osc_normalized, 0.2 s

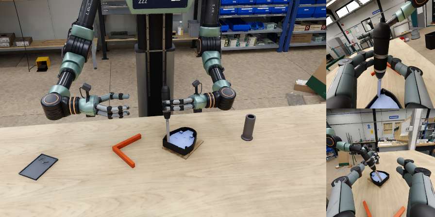R 496 -178 222, 4 100 0, 100 -4 -1, 75, tips 0 -47 149, 12 45 150, -12 45 149. L 442 -17 172, 9 -100 2, -91 -9 -41, 25, tips 0 21 145, 12 -21 146, -12 -21 146. Base. Camera 1354 -165 720, -84 12 -52, 14 99 0

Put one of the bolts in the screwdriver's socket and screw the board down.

[0.000, 0.000, 0.000, 0.000, 0.000, 0.000, -1.00, 0.000, -0.087, -0.021, 0.000, 0.103, -0.019, 0.000, 0.104, -0.018, 0.000, 0.000, 0.000, 0.000, 0.000, 0.000, 0.85, 0.000, 0.000, 0.000, 0.000, 0.000, 0.000, 0.000, 0.000, 0.000, 0.000, 0.000, 0.000]
